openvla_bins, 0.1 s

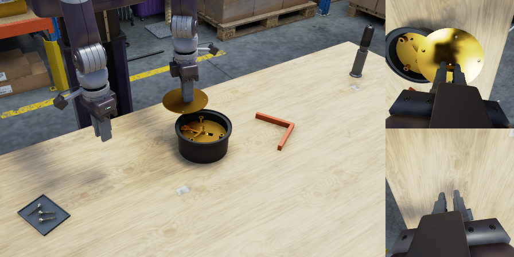R -237 13 984, -1 78 62, 69 45 -56, 19. L -16 -100 1130, 3 78 62, -26 -60 76, 17. Base. Camera 1517, 0 -79 -62

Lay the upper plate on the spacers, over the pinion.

128 128 128 128 128 128 50 134 134 122 129 139 138 0 128 128 128
